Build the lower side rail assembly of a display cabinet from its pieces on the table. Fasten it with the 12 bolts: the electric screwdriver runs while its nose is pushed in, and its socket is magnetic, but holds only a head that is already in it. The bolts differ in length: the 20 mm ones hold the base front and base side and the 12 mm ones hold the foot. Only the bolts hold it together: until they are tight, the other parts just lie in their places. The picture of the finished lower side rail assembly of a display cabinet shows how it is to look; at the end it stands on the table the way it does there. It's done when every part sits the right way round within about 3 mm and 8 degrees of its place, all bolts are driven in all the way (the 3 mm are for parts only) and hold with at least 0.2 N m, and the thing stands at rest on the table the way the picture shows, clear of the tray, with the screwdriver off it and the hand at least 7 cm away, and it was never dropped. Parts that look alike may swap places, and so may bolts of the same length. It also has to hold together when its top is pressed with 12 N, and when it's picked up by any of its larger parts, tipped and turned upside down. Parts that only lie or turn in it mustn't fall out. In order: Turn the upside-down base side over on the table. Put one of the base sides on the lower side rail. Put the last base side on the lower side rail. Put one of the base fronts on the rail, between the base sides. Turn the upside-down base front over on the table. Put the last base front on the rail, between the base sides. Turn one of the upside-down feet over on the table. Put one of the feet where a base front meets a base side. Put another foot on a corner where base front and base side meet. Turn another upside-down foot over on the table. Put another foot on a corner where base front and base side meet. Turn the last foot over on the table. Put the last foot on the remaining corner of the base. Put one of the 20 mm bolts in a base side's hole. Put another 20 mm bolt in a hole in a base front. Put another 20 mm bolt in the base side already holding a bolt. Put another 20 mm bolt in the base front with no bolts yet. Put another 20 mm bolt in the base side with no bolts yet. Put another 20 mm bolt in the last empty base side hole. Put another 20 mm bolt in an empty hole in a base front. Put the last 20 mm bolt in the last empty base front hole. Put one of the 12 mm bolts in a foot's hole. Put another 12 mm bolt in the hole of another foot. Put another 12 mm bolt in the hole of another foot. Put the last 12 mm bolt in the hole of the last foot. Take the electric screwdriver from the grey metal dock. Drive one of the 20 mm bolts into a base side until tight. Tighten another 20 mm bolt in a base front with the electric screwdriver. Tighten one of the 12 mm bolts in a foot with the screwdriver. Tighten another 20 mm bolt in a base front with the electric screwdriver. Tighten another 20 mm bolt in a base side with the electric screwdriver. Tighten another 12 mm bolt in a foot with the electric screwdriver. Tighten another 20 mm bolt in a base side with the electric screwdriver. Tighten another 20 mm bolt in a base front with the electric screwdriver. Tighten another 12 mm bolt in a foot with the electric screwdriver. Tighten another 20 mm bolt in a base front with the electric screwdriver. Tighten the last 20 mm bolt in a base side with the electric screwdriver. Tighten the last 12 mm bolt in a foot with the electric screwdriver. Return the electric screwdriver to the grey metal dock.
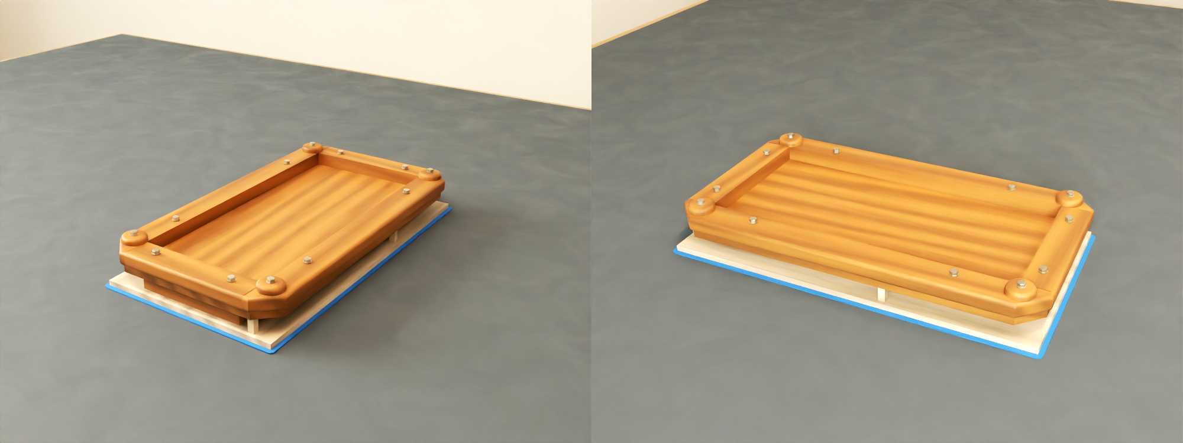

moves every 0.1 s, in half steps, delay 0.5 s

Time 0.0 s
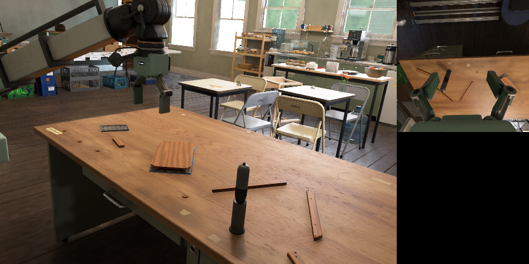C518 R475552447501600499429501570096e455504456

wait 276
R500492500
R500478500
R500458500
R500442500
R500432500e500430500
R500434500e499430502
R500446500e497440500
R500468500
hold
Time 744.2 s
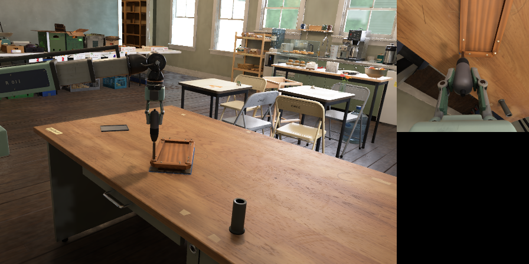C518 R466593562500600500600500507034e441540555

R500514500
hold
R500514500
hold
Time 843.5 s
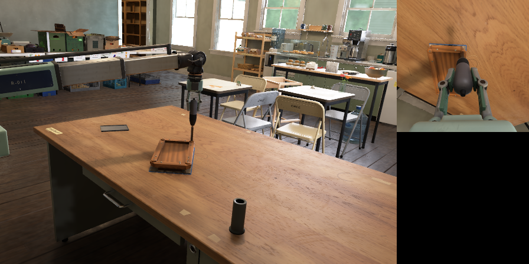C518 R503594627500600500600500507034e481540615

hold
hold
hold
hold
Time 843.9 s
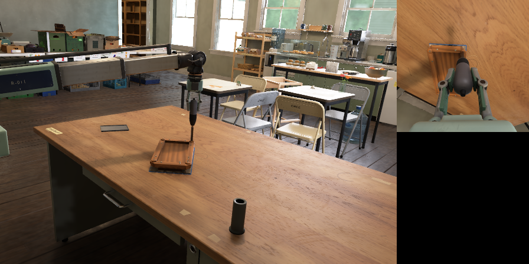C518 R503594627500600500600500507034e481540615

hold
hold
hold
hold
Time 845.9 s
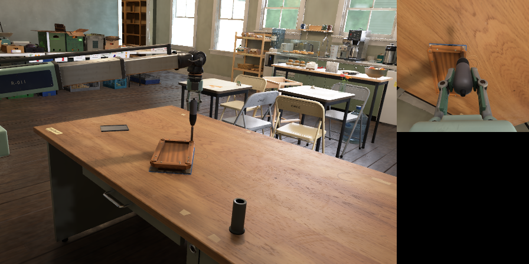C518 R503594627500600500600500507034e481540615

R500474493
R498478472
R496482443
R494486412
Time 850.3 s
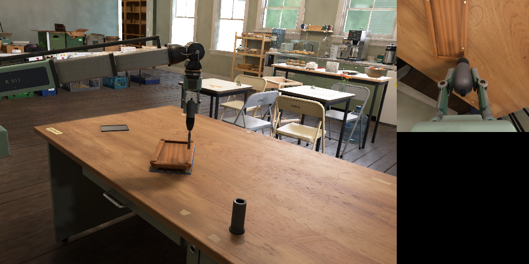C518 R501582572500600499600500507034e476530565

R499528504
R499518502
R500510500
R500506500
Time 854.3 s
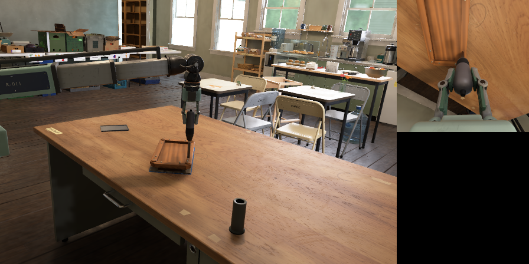C518 R501594573500600500600500507034e476540566

hold
hold
R501516498
hold
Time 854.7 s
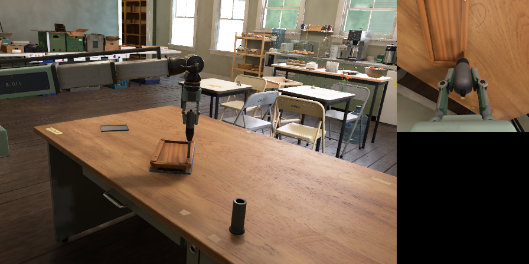C518 R501594573500600500600500507034e476541566

hold
R502516501
hold
hold
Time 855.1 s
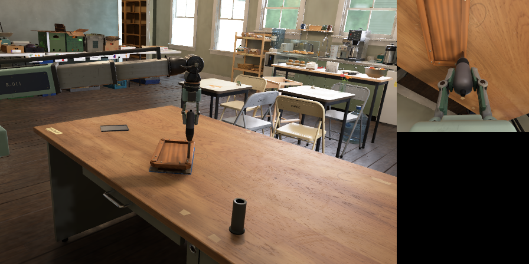C518 R501594573500600500600500507034e476541566

hold
R500516500
hold
hold
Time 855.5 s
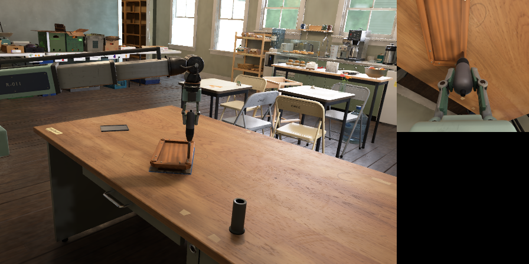C518 R501594573500600500600500507034e476541566

hold
R500516500
hold
hold
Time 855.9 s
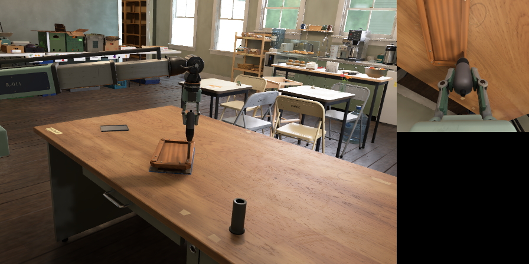C518 R501595573500600500600500507034e476541566

R502516501
hold
hold
R500516500
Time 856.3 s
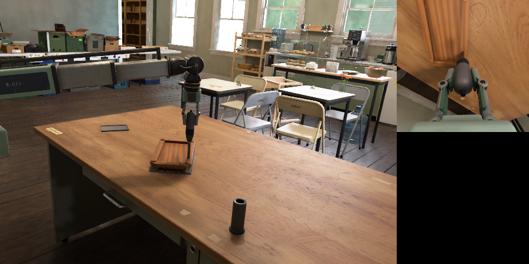C518 R501595573500600500600500507034e476541566

hold
hold
hold
R502516501
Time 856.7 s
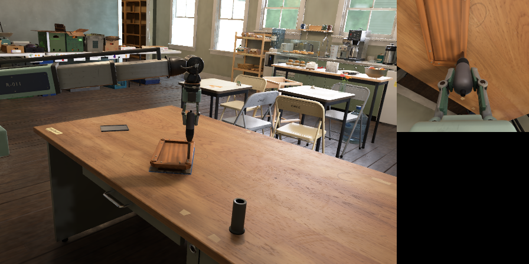C518 R501595573500600500600500507034e476541566

hold
hold
hold
hold
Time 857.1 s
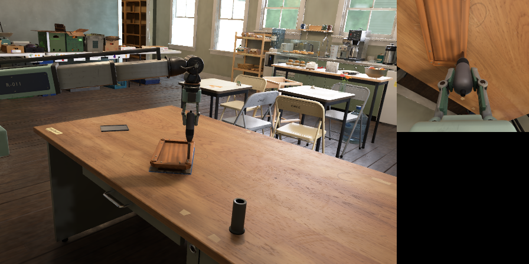C518 R501595573500600500600500507034e476541566

hold
hold
hold
R500516500
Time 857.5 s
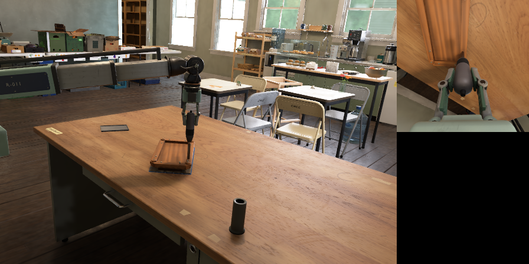C518 R501595573500600500600500507034e476541566

hold
hold
hold
hold
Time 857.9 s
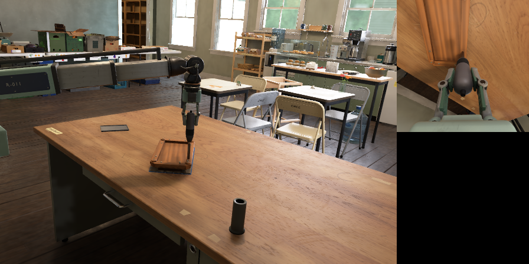C518 R501595573500600500600500507034e476541566

hold
hold
hold
R501514498
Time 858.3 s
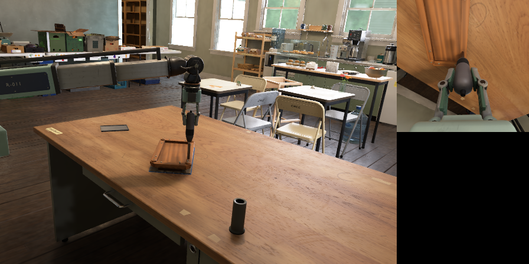C518 R501595573500600500600500507034e476541566

R500508500
R500500500
R500490500
R500480500
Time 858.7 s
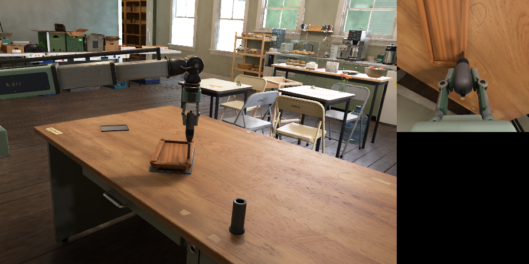C518 R501595573500600500600500507034e476541566

R500478500
R501474498
R501470498
R501472498
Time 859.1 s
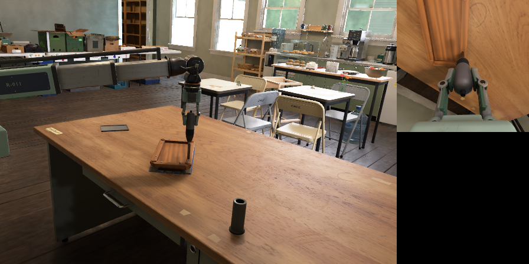C518 R501594573500600500600500507034e476541566

R495472489
R486470475
R475468453
R464466430
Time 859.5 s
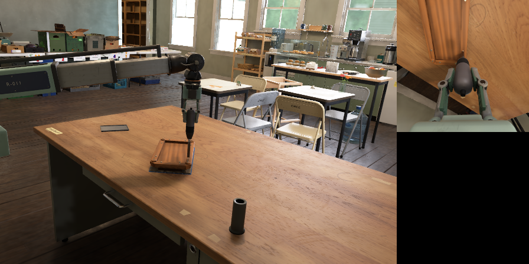C518 R501591573500600499600500507034e476538566

R460466425
R463470435
R474478457
R486488478
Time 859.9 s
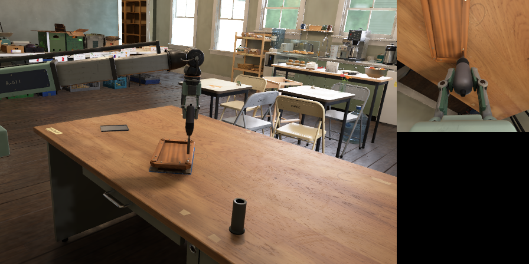C518 R500587570500600499600500507034e475534563

hold
hold
hold
hold
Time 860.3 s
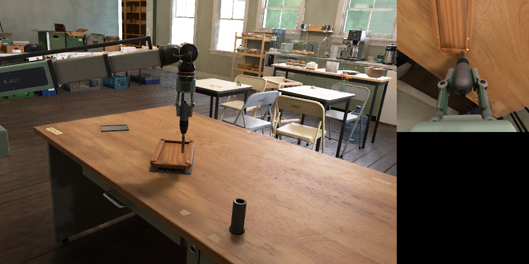C518 R494582559500600500600500507034e469530553

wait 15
R499500502
R499504502
R498516503
R498532506
R497544508
R497546508
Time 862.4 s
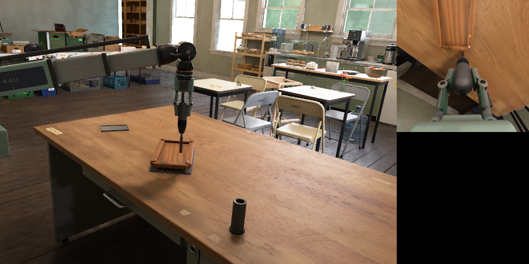C518 R493582558500600499600500507034e468530553

R498536506
R499526502
R499516502
R500510500
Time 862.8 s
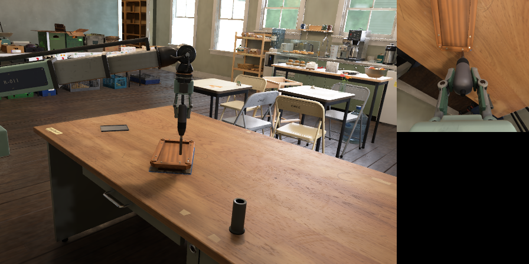C518 R493586559500600499600500507034e468533553

R500506500
R500504500
hold
R501504498
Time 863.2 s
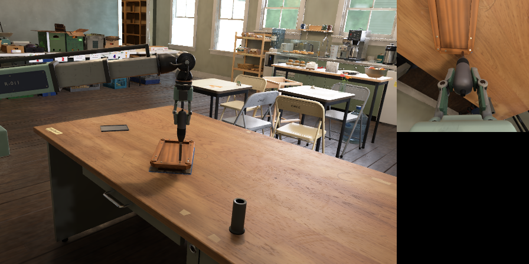C518 R493592560500600499600500507034e468538554

hold
hold
hold
hold
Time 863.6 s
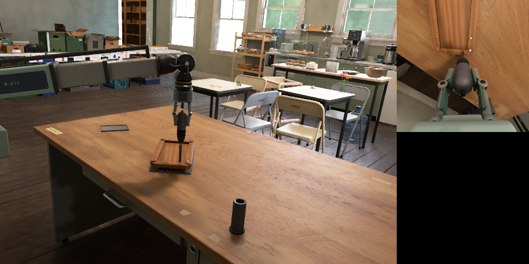C518 R493592560500600499600500507034e468539554

hold
hold
hold
hold
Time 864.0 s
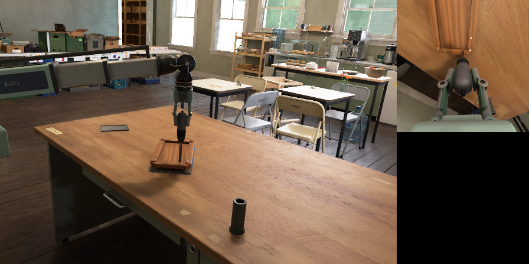C518 R493592559499600500600501507034e468539554

hold
hold
hold
R500508500
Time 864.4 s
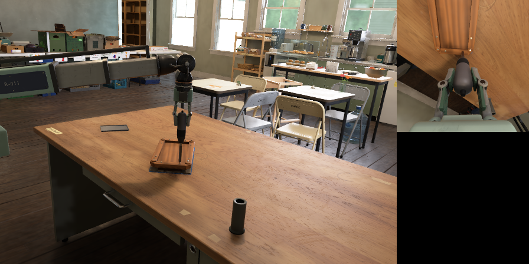C518 R493592559499600500600501507034e468539554

R500512500
R500512500
R500512500
R500512500
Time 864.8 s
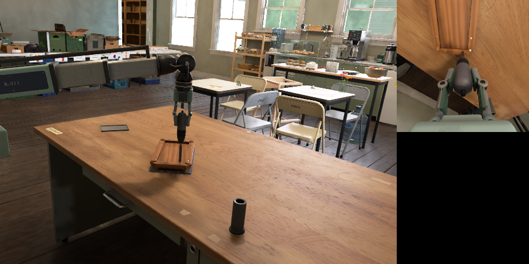C518 R493592559499600500600501507034e468539554

hold
R500512500
R500514500
R500514500
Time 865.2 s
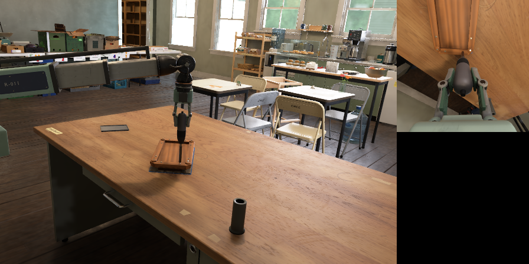C518 R493593559500600499600500507034e468540554

R500514500
hold
R500516500
hold
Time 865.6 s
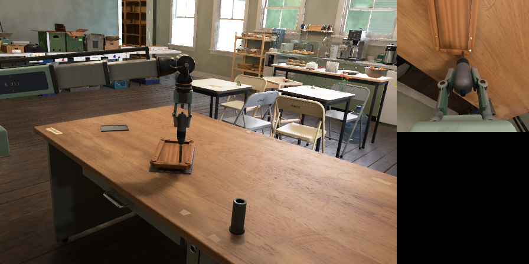C518 R493594559500600499600500507034e468540554

hold
R500516500
hold
R500518500
